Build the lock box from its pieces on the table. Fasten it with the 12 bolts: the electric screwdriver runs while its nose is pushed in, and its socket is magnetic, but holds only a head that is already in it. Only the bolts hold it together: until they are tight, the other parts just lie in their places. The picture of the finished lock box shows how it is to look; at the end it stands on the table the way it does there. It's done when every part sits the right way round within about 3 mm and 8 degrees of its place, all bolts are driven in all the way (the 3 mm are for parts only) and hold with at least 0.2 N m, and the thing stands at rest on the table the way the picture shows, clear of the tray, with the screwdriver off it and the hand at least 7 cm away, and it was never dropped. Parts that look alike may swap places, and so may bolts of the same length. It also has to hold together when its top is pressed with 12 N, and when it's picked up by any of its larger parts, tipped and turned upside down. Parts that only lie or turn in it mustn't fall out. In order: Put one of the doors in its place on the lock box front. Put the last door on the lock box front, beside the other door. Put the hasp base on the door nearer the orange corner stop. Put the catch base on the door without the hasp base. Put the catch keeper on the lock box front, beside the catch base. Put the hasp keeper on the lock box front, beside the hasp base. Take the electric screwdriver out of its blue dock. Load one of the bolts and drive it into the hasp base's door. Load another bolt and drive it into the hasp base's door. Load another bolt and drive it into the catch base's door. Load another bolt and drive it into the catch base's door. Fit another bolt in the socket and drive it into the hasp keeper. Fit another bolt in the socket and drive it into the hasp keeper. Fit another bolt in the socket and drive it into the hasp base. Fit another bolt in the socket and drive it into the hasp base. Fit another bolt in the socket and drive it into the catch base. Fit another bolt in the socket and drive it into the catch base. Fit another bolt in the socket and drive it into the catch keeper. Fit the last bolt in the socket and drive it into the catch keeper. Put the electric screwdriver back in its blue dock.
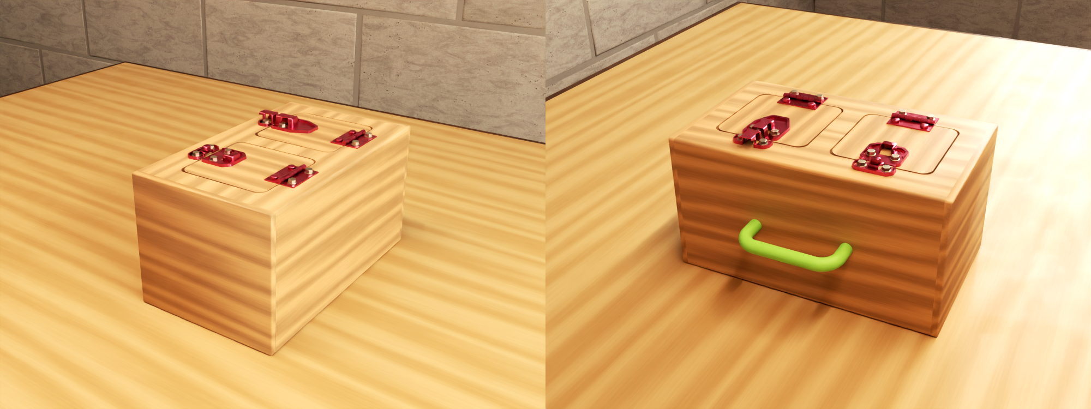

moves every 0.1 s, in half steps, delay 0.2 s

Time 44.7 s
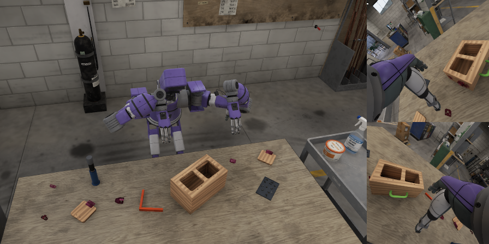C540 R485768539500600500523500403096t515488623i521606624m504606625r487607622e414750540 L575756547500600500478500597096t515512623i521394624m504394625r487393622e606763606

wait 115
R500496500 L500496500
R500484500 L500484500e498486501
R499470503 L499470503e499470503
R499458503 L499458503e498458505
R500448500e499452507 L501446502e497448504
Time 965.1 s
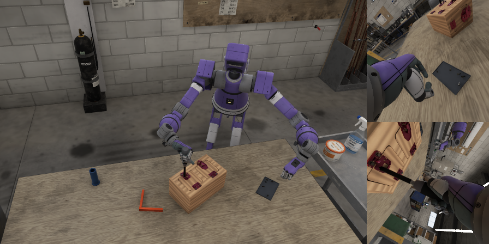C540 R512773483503531405600507506000t565596578i521530572m506527561r489524557e504770594 L658815504500600500582500558007t518469607i518438608m507456574r490459566e692778587

hold
R501510497
hold
hold
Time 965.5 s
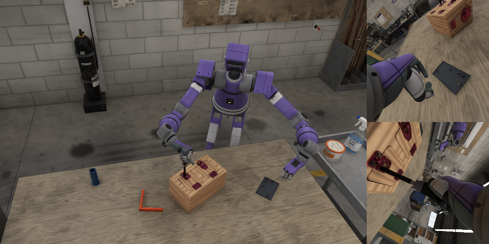C540 R512773483503531405600506506000t565596578i521530572m506527561r489524557e504770593 L658815504500600500582500558007t518469607i518438608m507456574r490459566e692778587

hold
R500510500
hold
hold
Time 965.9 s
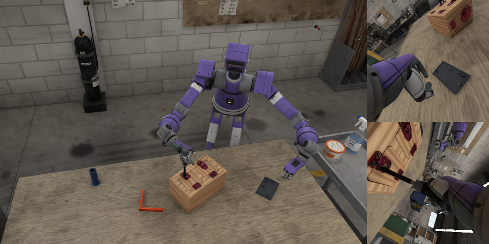C540 R512773483503531405600507506000t565596578i521530572m506527561r489524557e504770593 L658815504500600500582500558007t518469607i518438608m507456574r490459566e692778587

R501510497
hold
hold
R500510500
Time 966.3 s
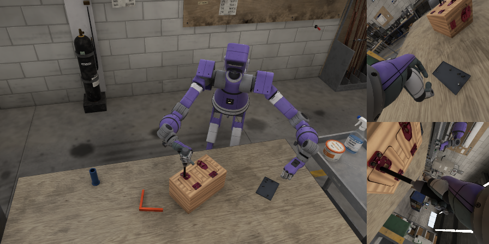C540 R512773483503531405600507506000t565596578i521530572m506527561r489524557e504771593 L658815504500600500582500558007t518469607i518438608m507456574r490459566e692778587

hold
R499510498
hold
hold
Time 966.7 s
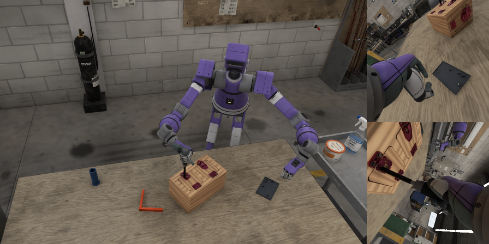C540 R512773483503531405600507506000t565596578i521530572m506527561r489524557e504771594 L658815504500600500582500558007t518469607i518438608m507456574r490459566e693778587

R502510499
hold
R499510498
R499510498
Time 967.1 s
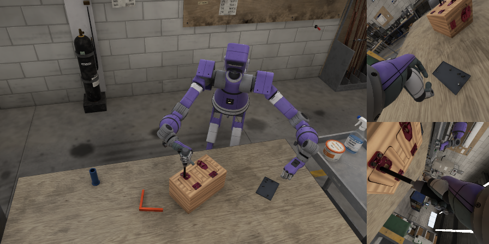C540 R512774483503531405600507506000t565596578i521530572m506527561r489524557e504771594 L658815504500600500582500558007t518469607i518438608m507456574r490459566e692778587

hold
R500510500
hold
hold
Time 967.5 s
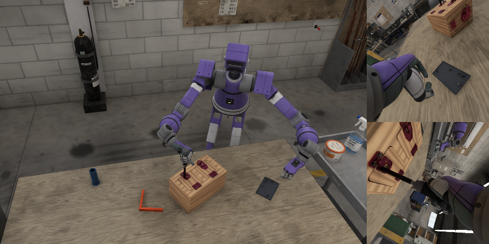C540 R512774483504531405600507506000t565596578i521530573m506528562r489524558e504771593 L659815504500600500582500558007t518469607i518438608m507456574r490459566e693778587

R499510498
hold
Re533518491
hold
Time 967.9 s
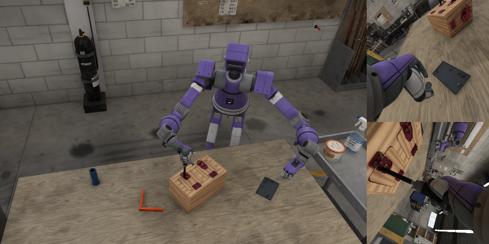C540 R512774483504531405600507506000t565596578i521530572m506527561r489524557e504771593 L658815504500600500582500558007t518469607i518438608m507456574r490459566e693778587

hold
hold
hold
hold
